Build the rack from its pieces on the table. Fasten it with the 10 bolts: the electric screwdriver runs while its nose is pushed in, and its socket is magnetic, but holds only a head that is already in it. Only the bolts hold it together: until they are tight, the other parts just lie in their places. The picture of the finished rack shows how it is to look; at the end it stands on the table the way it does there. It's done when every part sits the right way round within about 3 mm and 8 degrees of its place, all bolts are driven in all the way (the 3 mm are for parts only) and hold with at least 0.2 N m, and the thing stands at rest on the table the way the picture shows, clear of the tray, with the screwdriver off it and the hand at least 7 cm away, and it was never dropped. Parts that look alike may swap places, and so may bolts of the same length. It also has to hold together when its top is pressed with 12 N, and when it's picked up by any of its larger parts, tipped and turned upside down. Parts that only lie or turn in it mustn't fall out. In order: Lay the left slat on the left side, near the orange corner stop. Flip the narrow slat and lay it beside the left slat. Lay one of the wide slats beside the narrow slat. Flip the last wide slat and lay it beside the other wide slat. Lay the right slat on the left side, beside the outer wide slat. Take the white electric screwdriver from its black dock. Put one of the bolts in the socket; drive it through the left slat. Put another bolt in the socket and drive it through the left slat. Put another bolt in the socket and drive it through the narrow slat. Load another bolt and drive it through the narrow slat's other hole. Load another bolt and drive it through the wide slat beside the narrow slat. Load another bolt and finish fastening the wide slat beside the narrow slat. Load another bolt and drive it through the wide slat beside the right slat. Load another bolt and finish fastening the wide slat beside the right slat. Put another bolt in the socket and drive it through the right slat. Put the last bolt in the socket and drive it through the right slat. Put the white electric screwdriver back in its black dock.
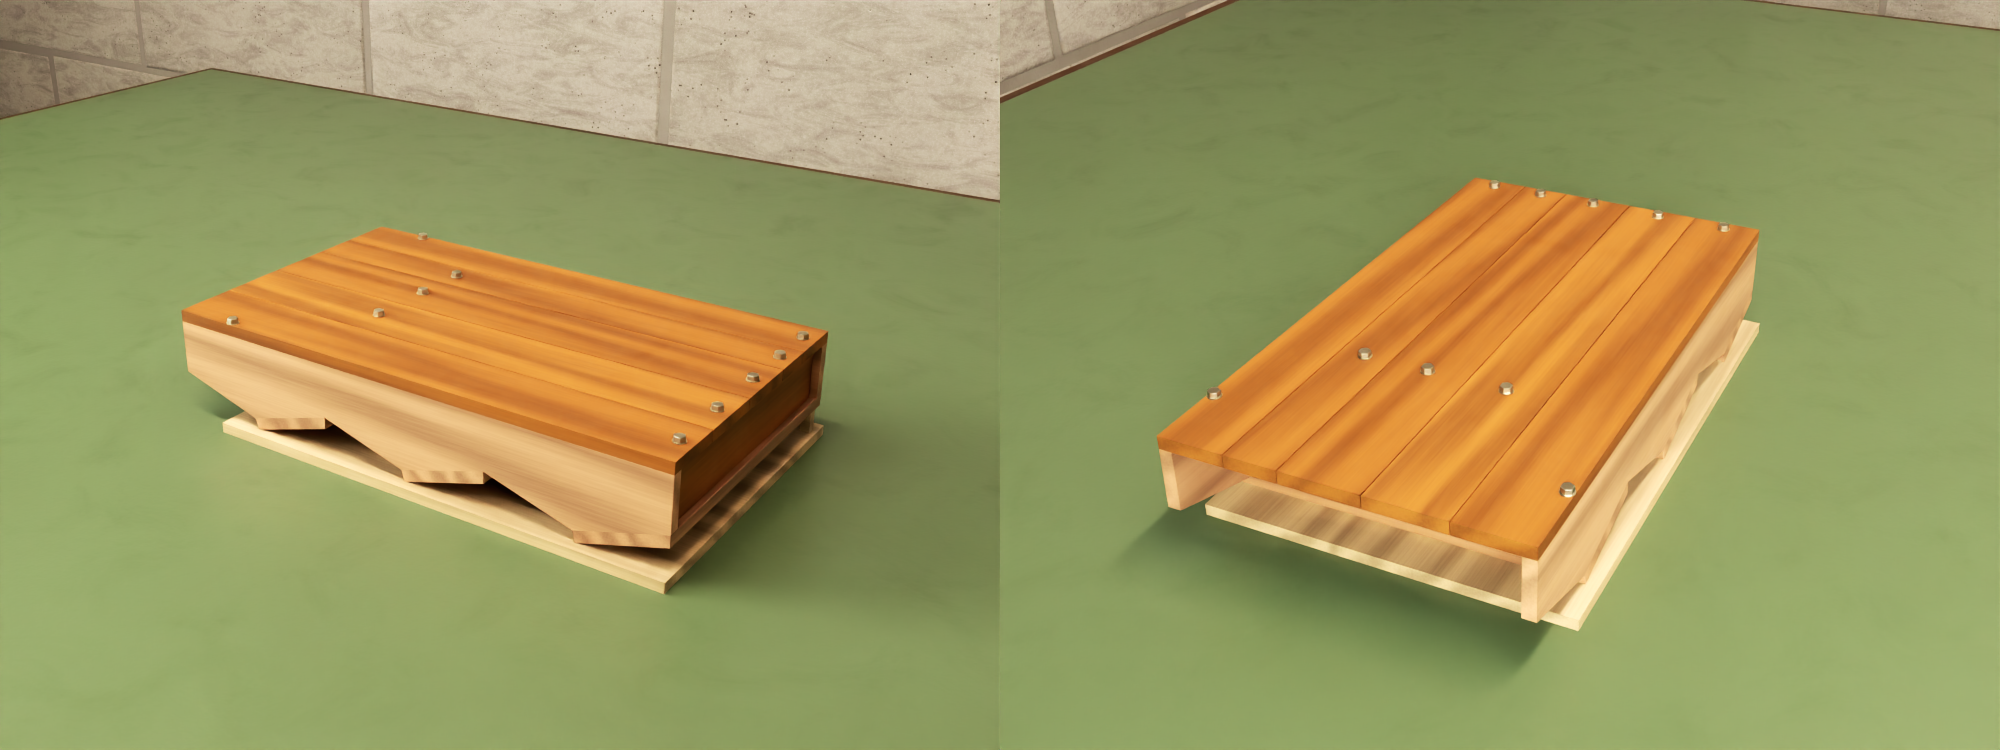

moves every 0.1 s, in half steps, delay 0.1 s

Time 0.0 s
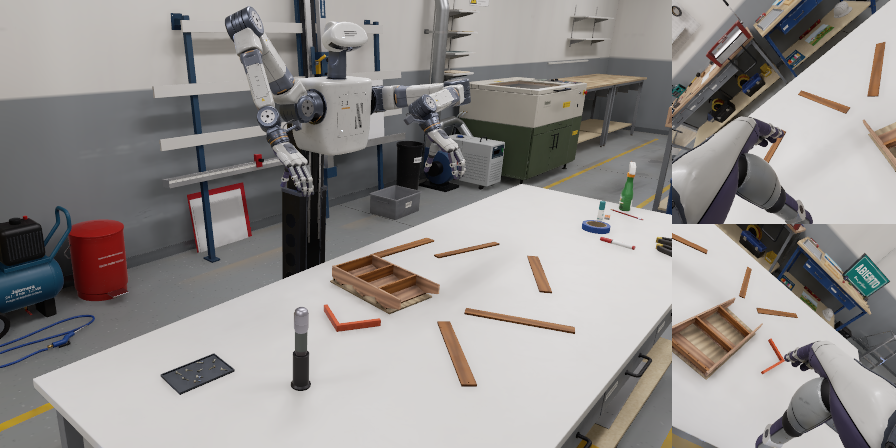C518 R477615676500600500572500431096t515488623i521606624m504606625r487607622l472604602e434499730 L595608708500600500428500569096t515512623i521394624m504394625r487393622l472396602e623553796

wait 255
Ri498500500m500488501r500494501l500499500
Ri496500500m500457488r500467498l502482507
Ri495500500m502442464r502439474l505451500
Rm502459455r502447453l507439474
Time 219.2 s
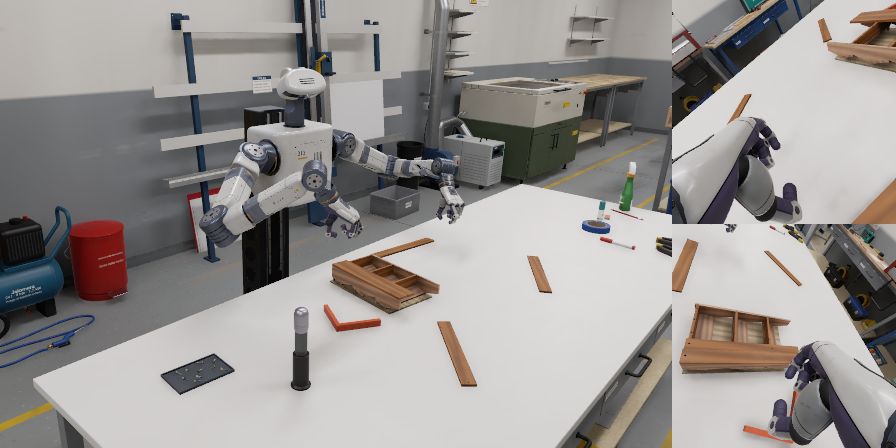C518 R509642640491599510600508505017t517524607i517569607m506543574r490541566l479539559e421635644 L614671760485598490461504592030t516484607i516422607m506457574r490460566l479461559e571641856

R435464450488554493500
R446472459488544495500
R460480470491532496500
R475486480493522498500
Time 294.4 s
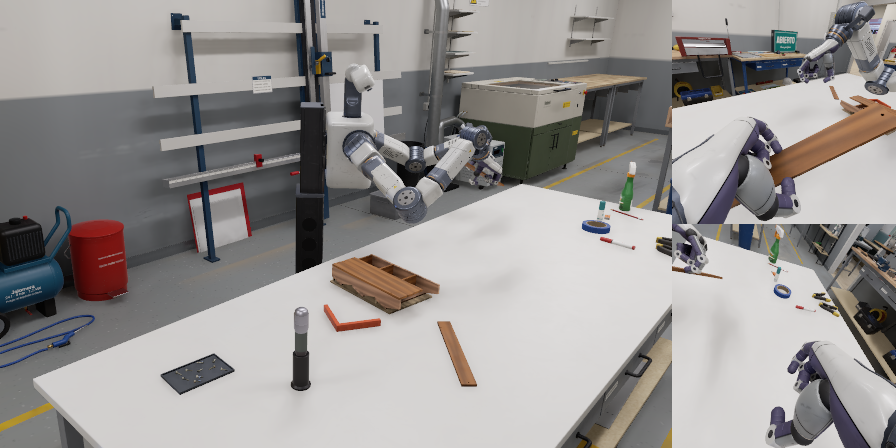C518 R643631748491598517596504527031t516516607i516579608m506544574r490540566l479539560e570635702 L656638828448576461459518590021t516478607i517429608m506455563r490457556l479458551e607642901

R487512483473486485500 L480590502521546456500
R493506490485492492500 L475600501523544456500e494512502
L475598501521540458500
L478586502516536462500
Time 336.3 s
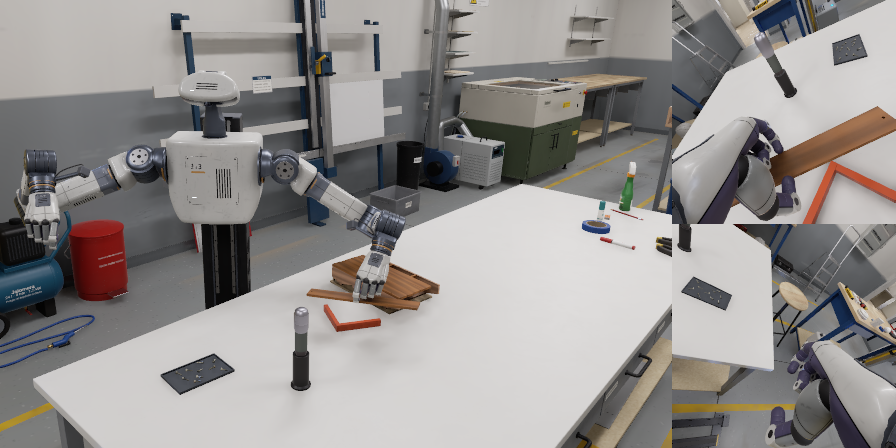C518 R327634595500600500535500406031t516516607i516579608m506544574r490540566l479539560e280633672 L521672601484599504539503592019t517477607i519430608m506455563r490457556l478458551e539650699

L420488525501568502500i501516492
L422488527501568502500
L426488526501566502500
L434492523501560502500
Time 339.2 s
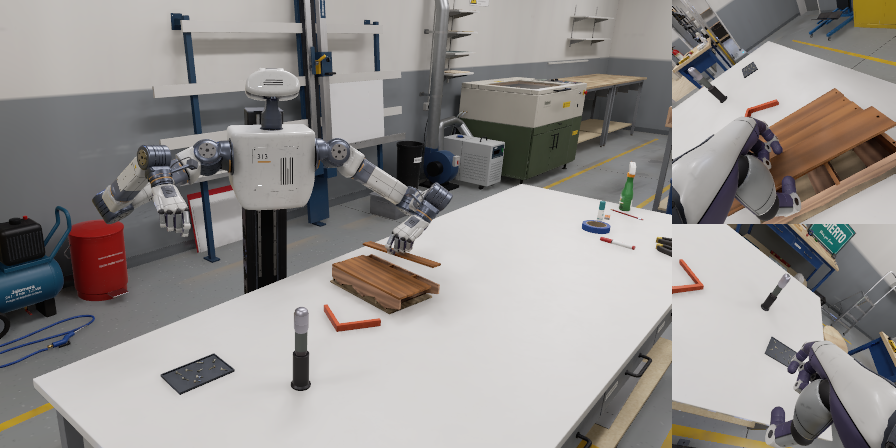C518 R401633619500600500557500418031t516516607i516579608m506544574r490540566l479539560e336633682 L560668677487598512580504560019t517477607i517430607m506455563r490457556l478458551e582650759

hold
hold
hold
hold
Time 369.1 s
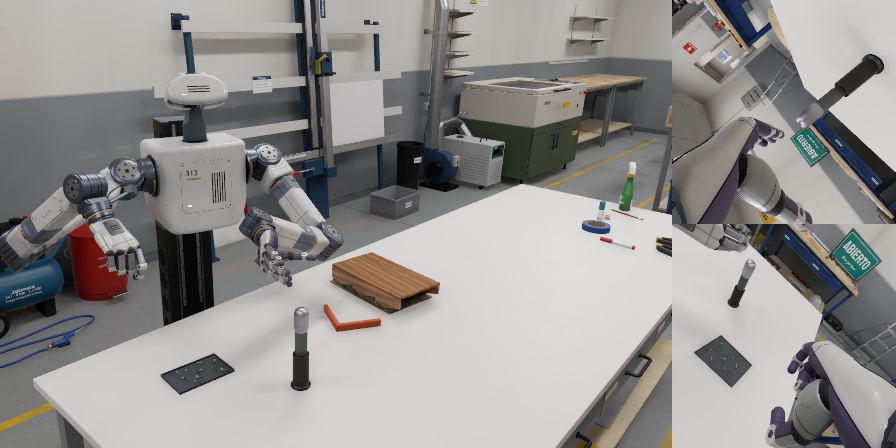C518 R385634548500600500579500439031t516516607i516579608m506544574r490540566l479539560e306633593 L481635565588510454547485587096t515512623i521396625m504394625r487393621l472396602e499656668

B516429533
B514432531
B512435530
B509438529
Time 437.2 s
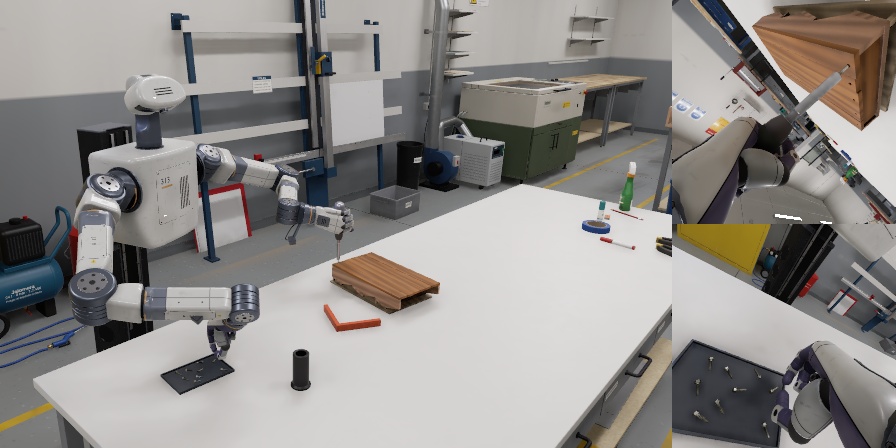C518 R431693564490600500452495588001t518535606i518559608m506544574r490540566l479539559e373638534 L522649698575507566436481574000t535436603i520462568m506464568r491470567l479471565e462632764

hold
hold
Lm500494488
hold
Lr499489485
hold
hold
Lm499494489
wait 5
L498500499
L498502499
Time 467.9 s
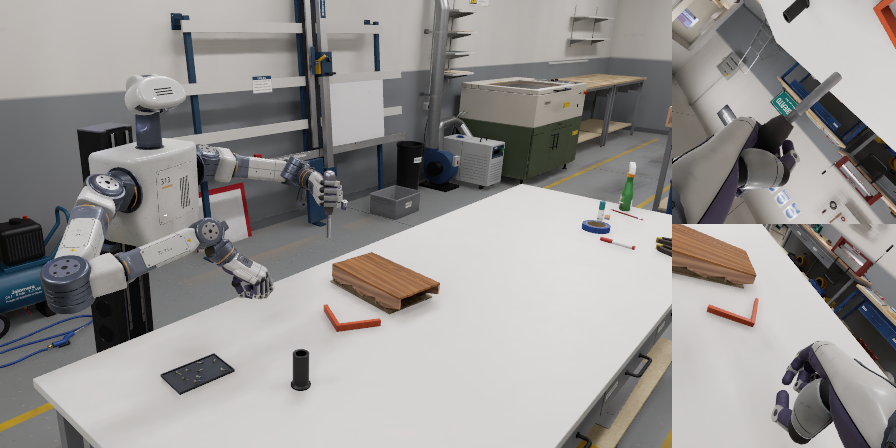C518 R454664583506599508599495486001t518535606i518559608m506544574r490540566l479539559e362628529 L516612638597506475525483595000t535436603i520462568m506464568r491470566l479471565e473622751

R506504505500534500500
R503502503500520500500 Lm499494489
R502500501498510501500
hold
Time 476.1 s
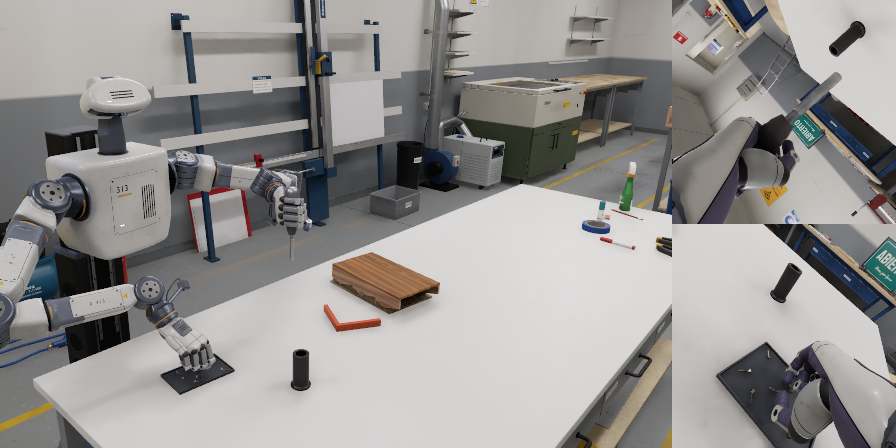C518 R422695552509599505587495450001t518535606i518559608m506544574r490540566l479539559e324645518 L491612593591506460541483590000t535436603i520462568m505464568r491470566l479471565e467622712

R502510506
R502510506
R501508504500498500500
R501508502
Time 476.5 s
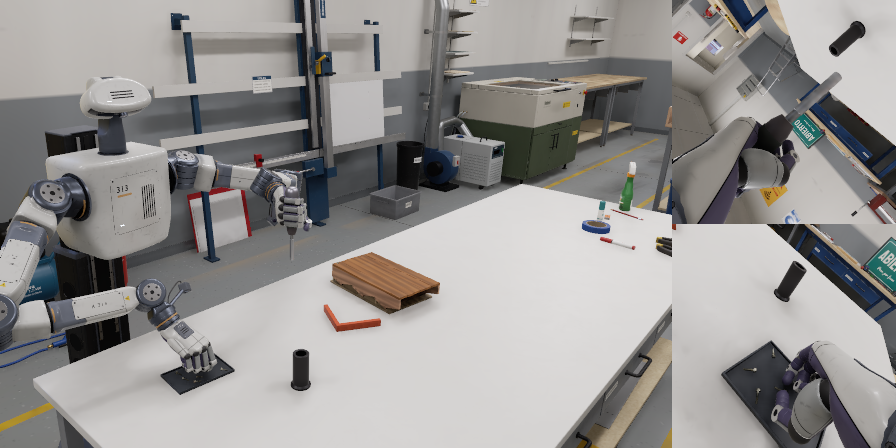C518 R422697553509599506587495451001t518535606i518559608m506544574r490540566l479539559e325646518 L491612593591506460541483590000t535436603i520462568m505464568r491470566l479471565e467622712

R500510500 Lm500494488
R500510500
R500508500
R500500500
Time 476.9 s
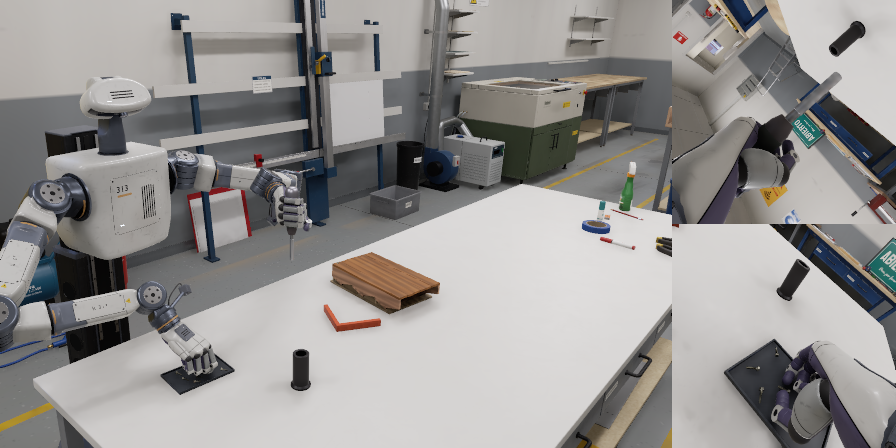C518 R423699553509599506587495452001t518535606i518559608m506544574r490540566l479539559e325647519 L491612593591506460541483590000t535436603i520462568m505464568r491470566l479471565e467622712

Lr498489487l498488483
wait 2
Lm501494489
Ll499488482
hold
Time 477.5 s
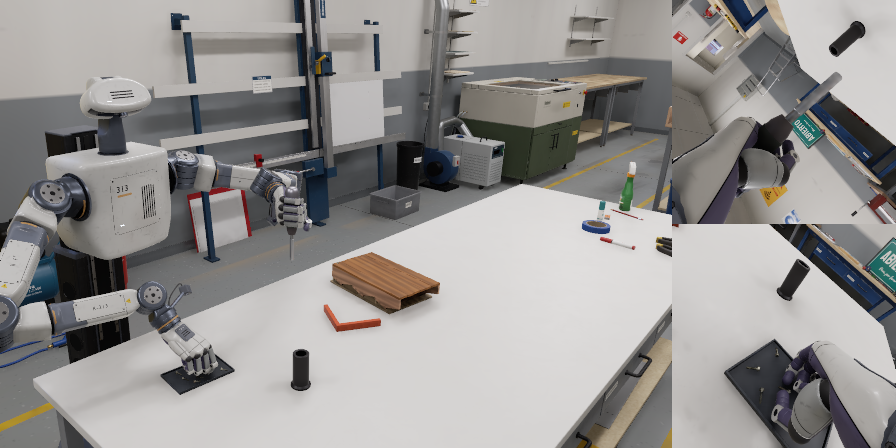C518 R423699553509599506587495452001t518535606i518559608m506544574r490540566l479539559e325647519 L491612593591506460541483590000t535436603i520462568m506464568r491470566l479471565e467622712

Li500493490
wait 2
Ri500499500 Lm500494489
R498502501t500503499i500497499m500500498r500500499l500500499
R498504501t500505498i501495498m500500497r500500497l500500497
R500506500t500506497i501495497m500500497l501500497
Ri501496498m500500497r500500497
R500504500m500500497r500500497l501501498 Lr499489487
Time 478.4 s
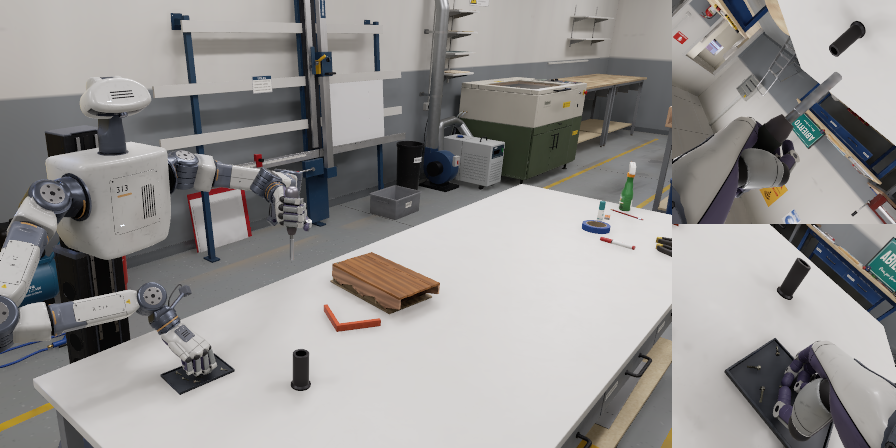C518 R423699553509599506587495452000t518540604i519554605m506544571r490540563l479539557e325647519 L491612593591506460541483590000t535436603i520462568m506464568r491470566l479471565e467622712

Rt500502500m500500497l500500498
Ri500497500m500500497r500500497l500500498 Lm499494489
R500504500m500500497l500500498
R500506500t500502500i500498500m500500497r500501497l500501498
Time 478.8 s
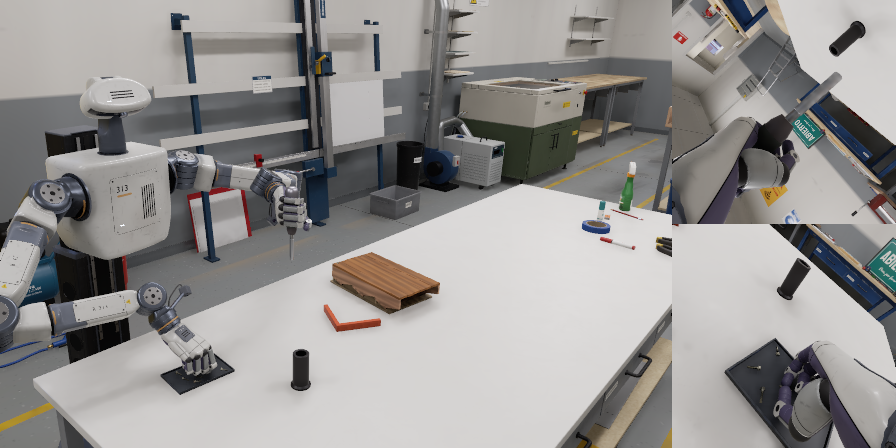C518 R423699553509599506587495452000t518540604i519554606m506544567r491540560l479539554e325647519 L491612593591506460541483590000t535436603i520462568m505464568r491470566l479471565e467622712

Rt500501500i500499500m500500497 Li501493490
Rt500500501i500501501m500501499r499501499l500501499
R498506499t500501500i500499500m500501501r499501500l500501500
Rt501503499i501497499m500501500 Lm500494488
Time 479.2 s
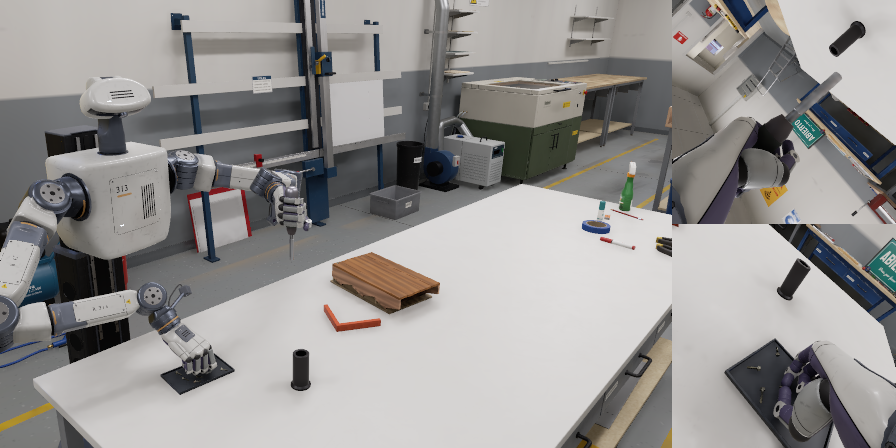C518 R423699553509599506587495452000t518540604i519554606m506544564r490541558l479541552e325647519 L491612593591506460541483590000t535436603i520462568m505464568r491470566l479471565e467622712

Rt501501500i500499500r500501500
Rm500500501r500500501l500500501
Rt500502500i500498500
Rt500503500
Rt500503499i500497499m500500499r500501499l500500499 Lr498489487
Rr500501498e476568545 Lm501494489
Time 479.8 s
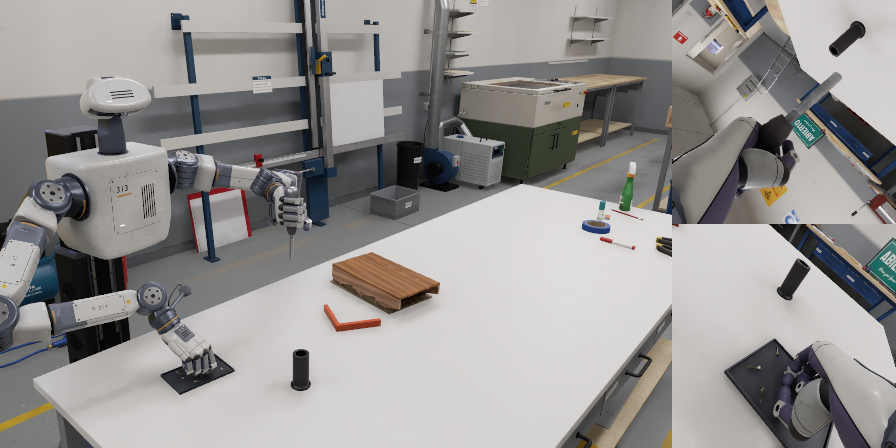C518 R423699553509599506587495452000t518541604i519554606m506545566r490541559l478541553e325647519 L491612593591506460541483590000t535436603i520462568m505464568r491470566l479471565e467622712

R500506500t501503499m500500498
Rt501504499i501496499l500501499
Rr500501499
Ll498489481
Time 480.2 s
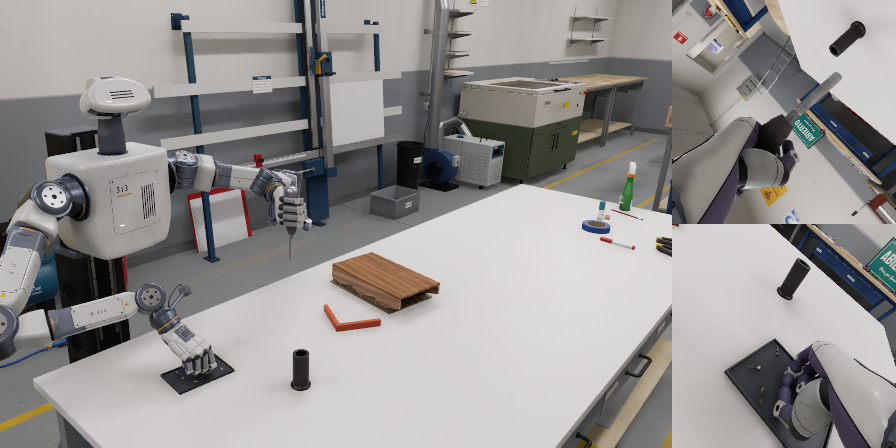C518 R423699553509599506587495452000t518541604i519554606m506545564r490542557l478542552e322655524 L491612593591506460541483590000t535436603i520462568m506464568r491470566l479471565e467622712

Rt500503499i500497499
R498504501m500501499 L499498496
R498500501t500502499i500498499 L496496493m500494489
R500492500 L494494487501502502500
R500482500t500502500m500499501l501499500 L491492484499502504500l499488482
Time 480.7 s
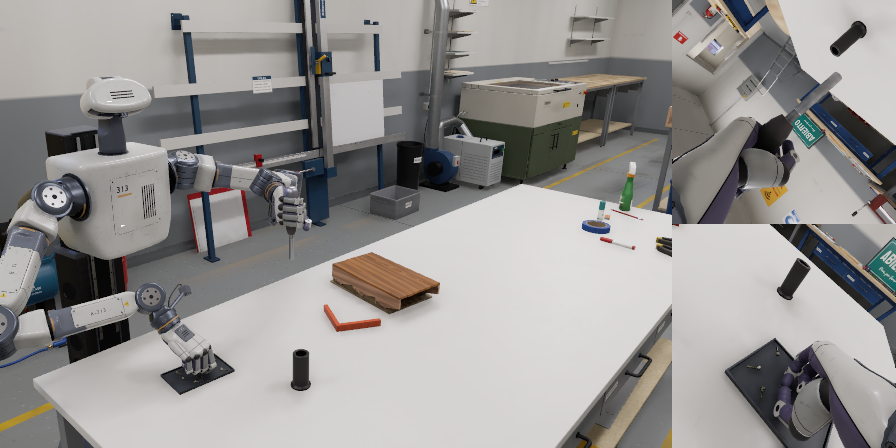C518 R423699553509599506587495452000t518540605i519554607m506545563r490543556l478542551e322655524 L490612593591506459541483590000t535436603i520462568m506464568r491470566l479471565e468622712

R500468500t500501500i500499500m500499502r500499501l501499501 L490492480499502504500
R500458500498496501500m500499502 L488490479499502504500
R502450499498488501500t500502499i500498499m500500502r500499502 L487490477499504502500m499494489
R504448499498480501500l500500501 L487490477499504504500r499489487
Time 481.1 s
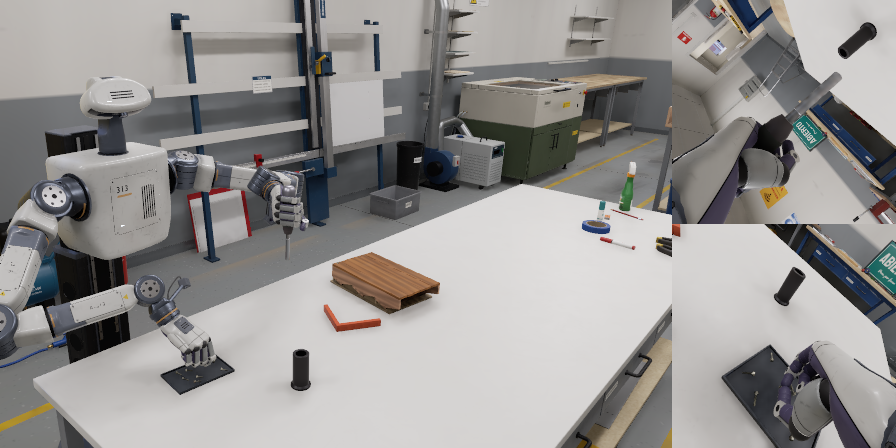C518 R423693553508600505588495453000t518540605i519554607m506544564r490542557l479541552e323654523 L488610589590508458543484589000t535436603i520462568m506464568r491470566l479471565e469622708

R504452499498474501500 L487492477499504504500
R504458499496468501500t501502499 L488490479
R504464499496462501500 L488490479499504502500
R505466496496460501500 L488490479499504504500
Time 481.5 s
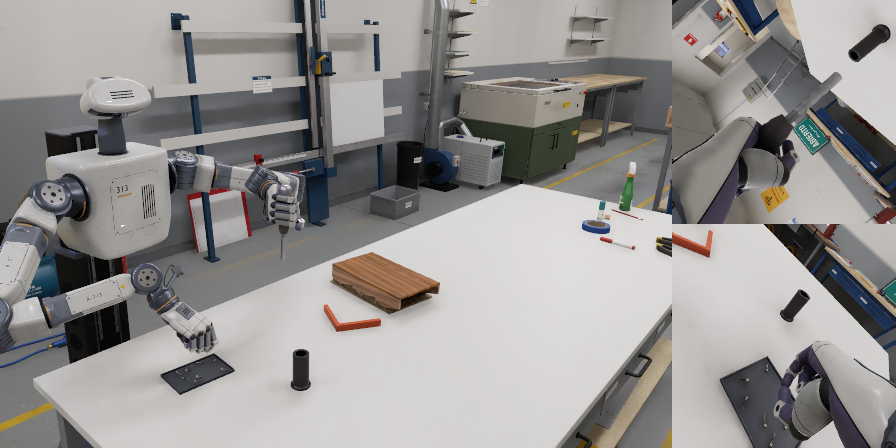C518 R423683553507600504595495471000t518541605i519554607m506544565r490542559l478541553e323648520 L486609584589509456545486588000t535436603i520462568m505464568r491470566l479471565e470622703

R505466496496460501500 L485492477
R505466496496460501500m500500501 L485492477499502504500m500494488
R504468499496458499500 L487490477499502504500
R506468498496458499500 L488488479499504504500
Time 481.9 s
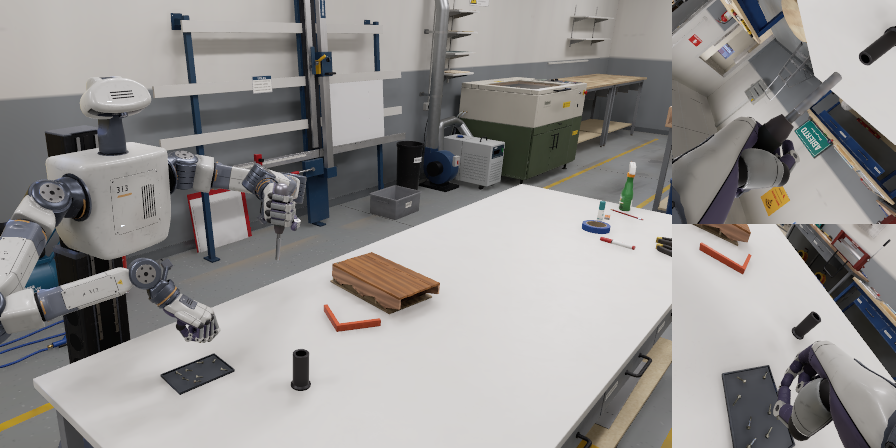C518 R424676553505600503600495501000t518541605i519554607m506544566r490542559l478541553e323640515 L483607579588511454547488587000t535436603i520462568m505464568r491470566l479471565e471622697

R503466497496460499500 L488488479499504504500
R504466499496460499500e509468487 L488492479
R504466499496460499500 L489492478499502502500
R504466499496460499500 L488492479499504502500
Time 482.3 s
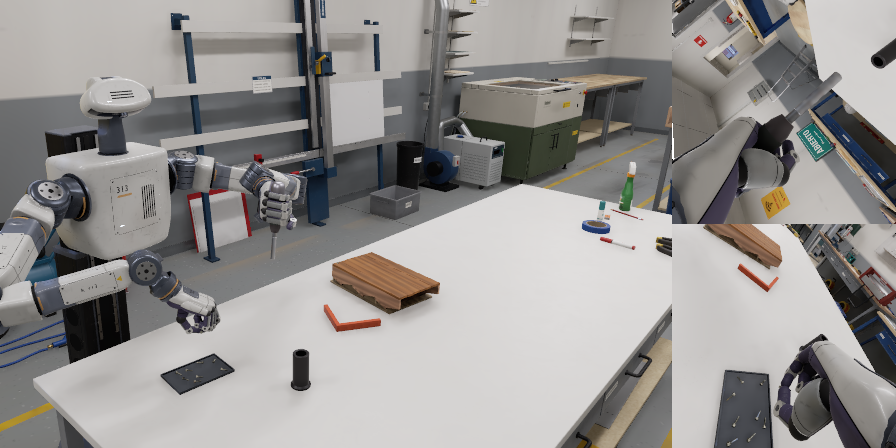C518 R425671552505600501597495526000t518541605i519554607m506544566r490542559l478541553e324636514 L481606575587512452549489586000t535436603i520462568m505464568r491470566l479471565e472621694

R503466497496460499500 L488492479499504504500m501494489
R506466498495460497500t500502499 L487492477499504504500r498489487
R506466498495460497500 L486492475499504504500
R506468500492462494500 L484494475499504504500
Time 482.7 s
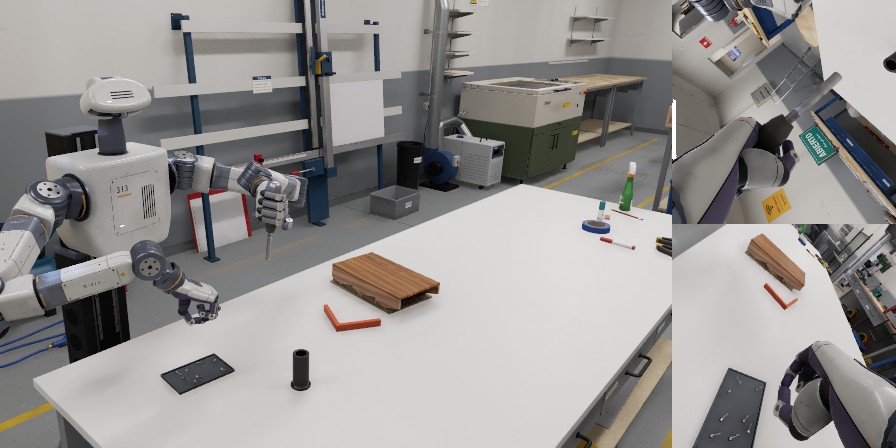C518 R426664552506600499586495551000t518541605i519554607m506544566r490542559l478541553e327632512 L479604570586513450551491585000t535436603i520462568m506464568r491470566l479471565e472621689

R509472502490464493500 L485494477499502504500
R509478504486466487500 L486494479499502504500
R512482505483470484500 L488492479499504504500m500494489
R510484505480472481500 L488492479499504504500
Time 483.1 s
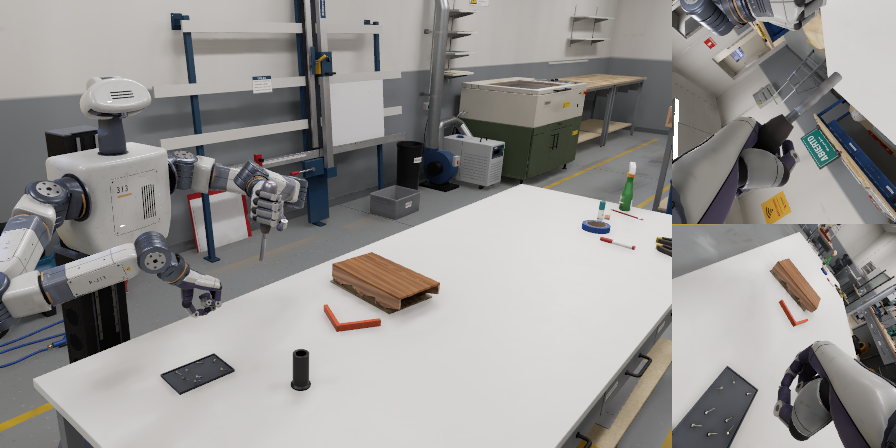C518 R428659552513599493571495570000t518541605i519554607m506544566r490542559l478541553e331631512 L476603566584514448553493584000t535436603i520462568m506464568r491470566l479471565e472621684

R512486505479474479500 L487492477499504502500
R512486505481472476500 L487492477499502502500
R510488505483472476500 L485492477499504504500
R510488505483474476500 L488492479
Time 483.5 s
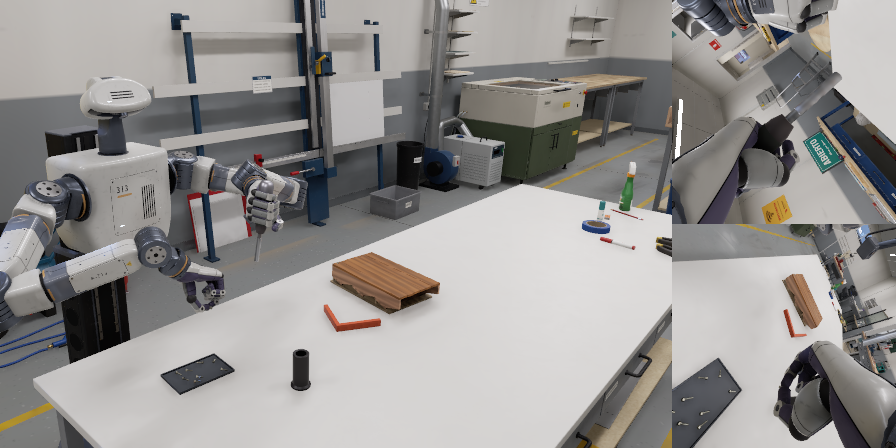C518 R431656553530594484556496583000t518541605i519554607m506544566r490542559l478541553e332630512 L474602561583515446555495583000t535436603i520462568m506464568r491470566l479471565e472620679

R510488505484474475500 L489494482499502504500m499494489
R510488505486472473500 L491496484499502502500
R509488504488472472500 L493500490499502502500
R511488503488472472500 L496502493
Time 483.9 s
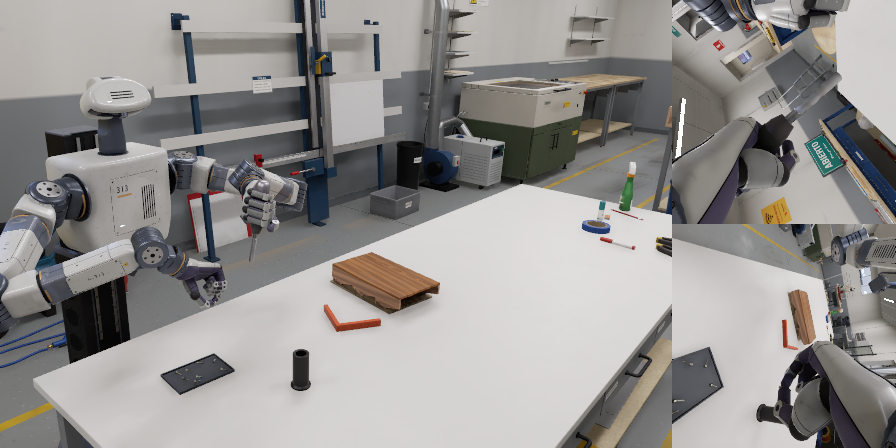C518 R434653553549585482539497592000t518541605i519554607m506544566r490542559l478541553e330631512 L472601557582516445557497582000t535436603i520462568m505464568r491470566l479471565e471620675

R513488502490474472500 L497504497
R513490502492472471500 L500506500
R511490503494472471500 L499506502
R511490503494472471500 L499506502m500494488
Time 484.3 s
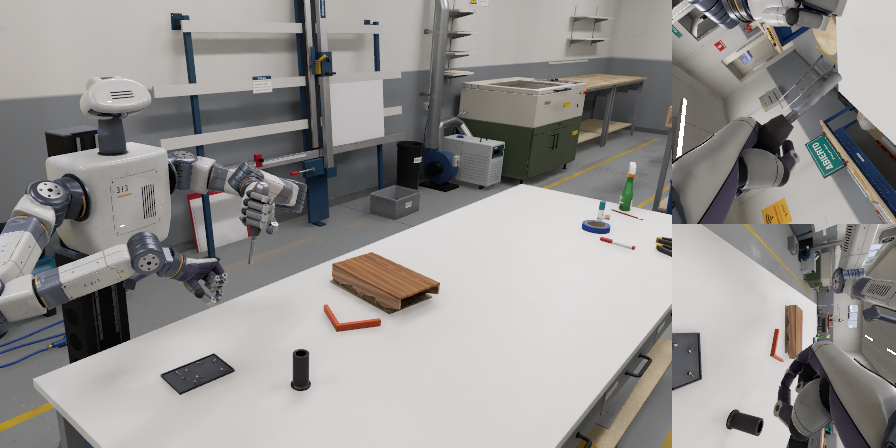C518 R437650554567573488520498598000t518541605i519554607m506544566r490542559l478541553e328634513 L471602557581516444557497582000t535436603i520462568m505464568r491470566l479471565e471621675

R511490503495474470500e491512505 L498506501
R513488502495474470500 L498506501
R513488500497474470500 L498506501
R515490500500472471500 L498506501
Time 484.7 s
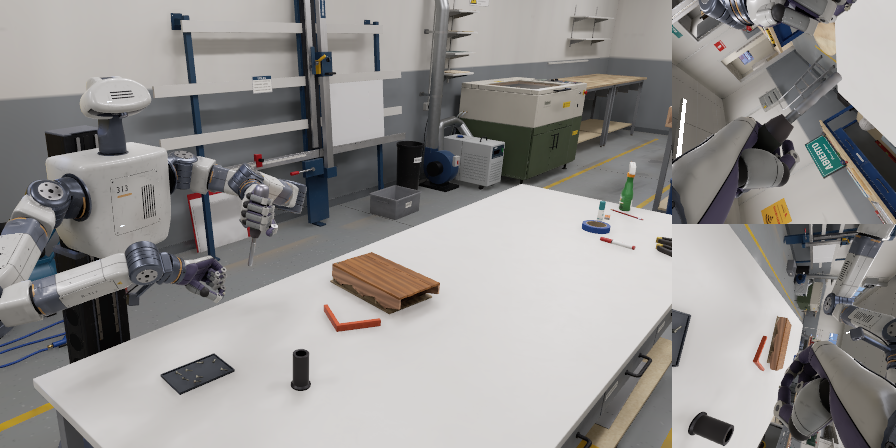C518 R440648555582558499502499600000t518541605i519554607m506544566r490542559l478541553e326636514 L471604557581516444557497582000t535436603i520462568m505464568r491470566l479471565e471622675

R515492500502472470500 L500508500m501494489
R516490499502472470500 L500506500
R516490499504472470500 L501506502
R517490501504474472500 L501504502
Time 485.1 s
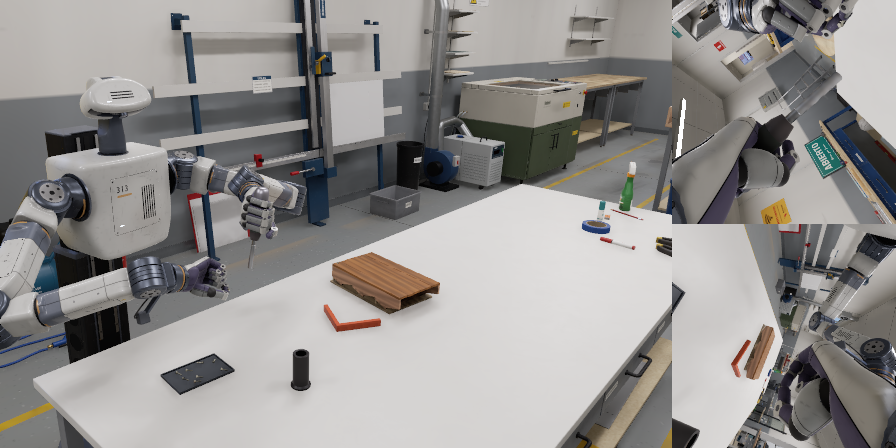C518 R443645556590540516483499599000t518541605i519554607m506544566r490542559l478541553e328643517 L471605557581516444557497582000t535436603i520462568m506464568r491470566l479471565e471623675

R519490507503478476500 L500504500
R522488512503484480500 L498504501r499489487
R530484518502488487500 L498506501m500494489
R534484523 L500506500
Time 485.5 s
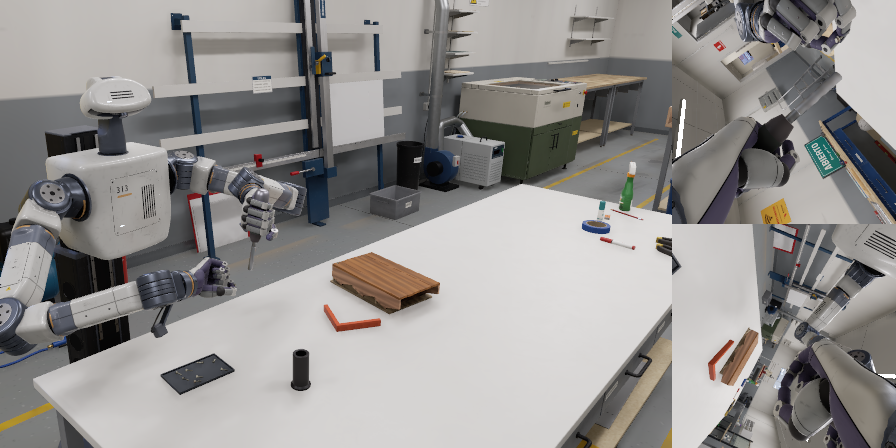C518 R447642558592526530469500595000t518541605i519554607m506544566r490542559l478541553e334649520 L471606557581516444557497582000t535436603i520462568m506464568r491470566l479471565e471623676

R533486526501498498500 L500506500
R528490523 L500506500
R518492520e521494502
R510494514
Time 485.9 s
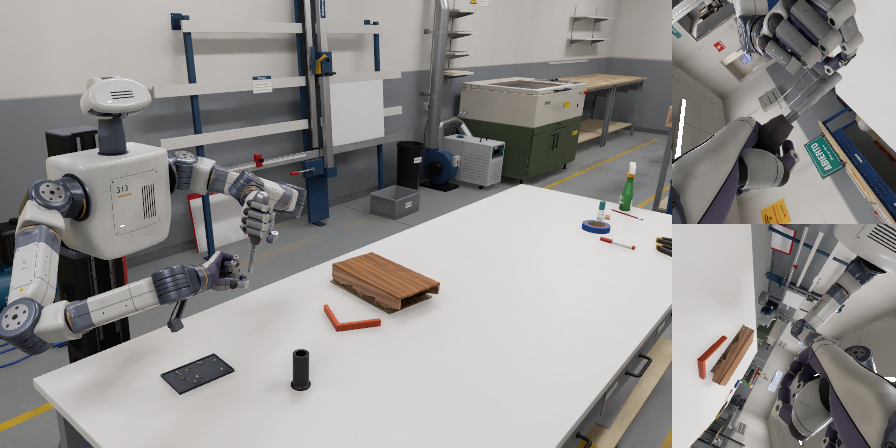C518 R454640562592523532467500594000t518541605i519554607m506544566r490542559l478541553e341650522 L471608557581516444557497582000t535436603i520462568m506464568r491470566l479471565e471624676

Lm499494489
hold
hold
hold
hold
hold
Lr498489488
hold
Lm500494488
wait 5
Lm501494489
hold
hold
Lr499489487
hold
hold
hold
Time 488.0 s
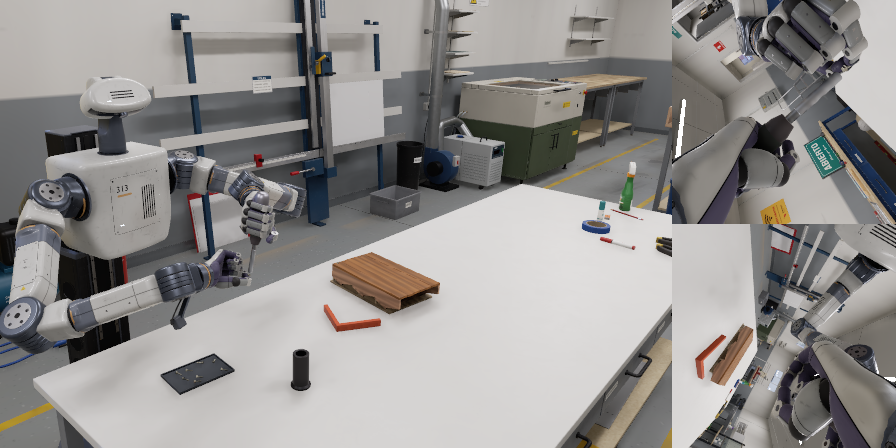C518 R454639563592523532467500595000t518541605i519554607m506544566r490542559l478541553e343649522 L471608557581516444557497582000t535436603i520462568m505464568r491470566l479471565e470625676

Lm500494489
hold
hold
hold
hold
Lm499494489
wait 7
Rt499502499 Lm500494488
hold
hold
Rt500502499
hold
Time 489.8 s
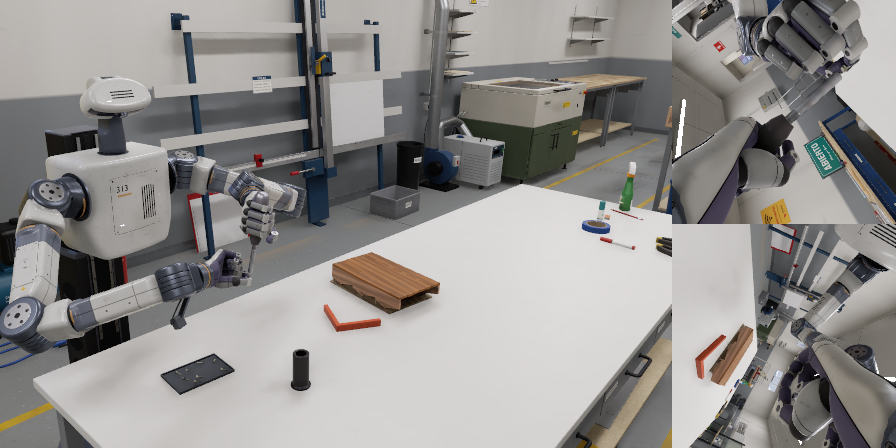C518 R454639563592523532467500595000t517541605i519554607m506544566r490542559l478541553e343649522 L471608557581516444557497582000t535436603i520462568m505464568r491470566l479471565e470625676

hold
L499496502501500502500r498489488
L499494502
Lm501494489
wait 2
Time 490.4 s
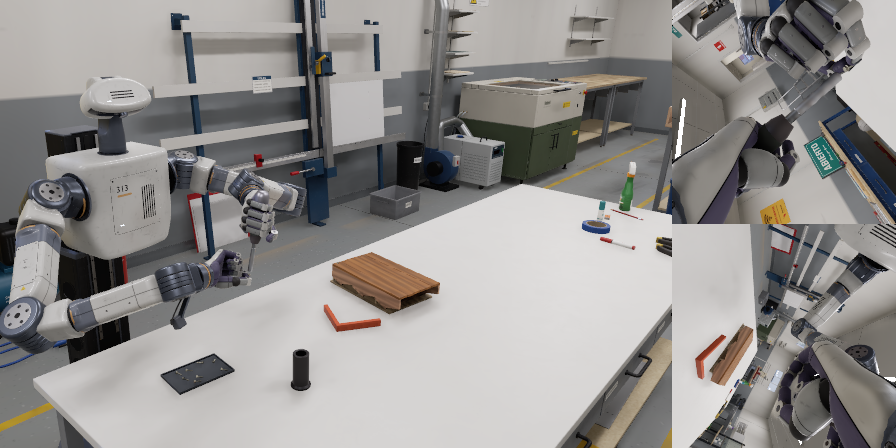C518 R454639563592523532467500595000t517541605i519554607m506544566r490542559l478541553e343649522 L471607557581517444557497582000t535436603i520462568m505464568r491470566l479471565e471624676

hold
Lr498489487
Rt501502499
Lm500494489
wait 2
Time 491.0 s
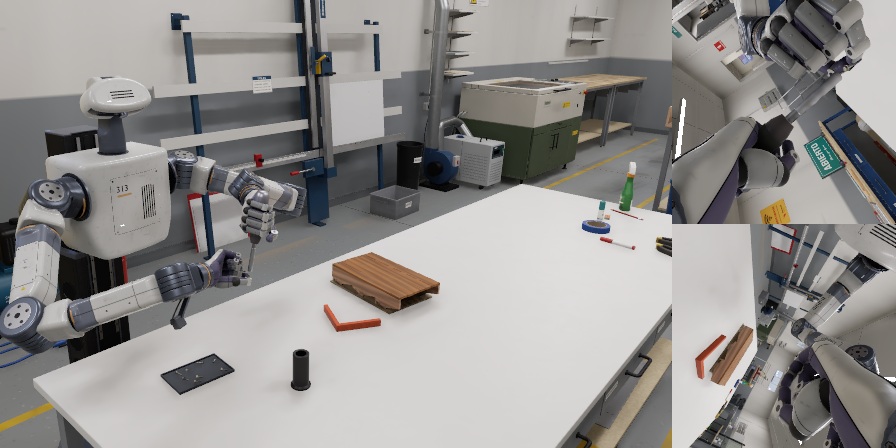C518 R454639563592523532467500595000t517541605i519554607m506544566r490542559l478541553e343649522 L471607557581517444557497582000t535436603i520462568m506464568r491470566l479471565e471624676

hold
Lr499489487
hold
hold
Lm499494489l499488482
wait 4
Li500493491
hold
hold
Lm500494488
hold
hold
hold
Ri500498500 Lm501494489
hold
hold
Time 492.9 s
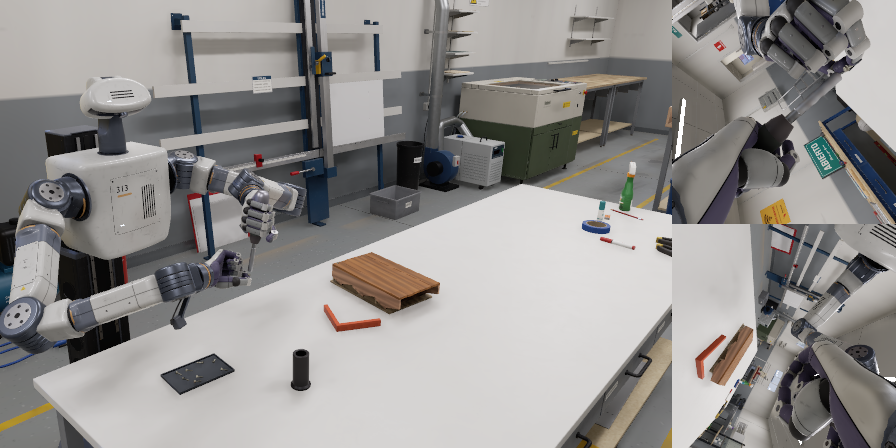C518 R454639563592523532467500595000t517540605i519554607m506544566r490542559l478541553e343649522 L471607557581517444557497582000t535436603i520462568m506464568r491470566l479471565e471624676

Rt500503499
hold
hold
Ri501497498 Li501493490
